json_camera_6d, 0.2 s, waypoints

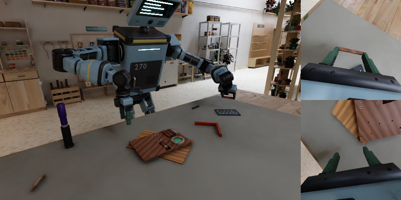R -123 96 839, 4 95 32, 50 26 -83, 70. L 576 -25 1242, 40 58 71, 79 17 -59, 69. Base. Camera 472, -3 -95 -31
{"right": {"position": [-0.123, 0.096, 0.839], "rotation": [0.868, -0.187, 0.460, 0.495, 0.260, -0.829], "gripper": 0.070}, "left": {"position": [0.576, -0.025, 1.242], "rotation": [0.459, -0.798, 0.391, 0.792, 0.168, -0.588], "gripper": 0.069}, "base": [0.000, 0.000, 0.000]}

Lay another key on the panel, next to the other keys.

{"right": {"position": [-0.123, 0.096, 0.839], "rotation": [0.868, -0.187, 0.460, 0.495, 0.258, -0.830], "gripper": 0.070}, "left": {"position": [0.576, -0.025, 1.243], "rotation": [0.459, -0.797, 0.391, 0.792, 0.168, -0.587], "gripper": 0.058}, "base": [0.001, -0.031, 0.000]}
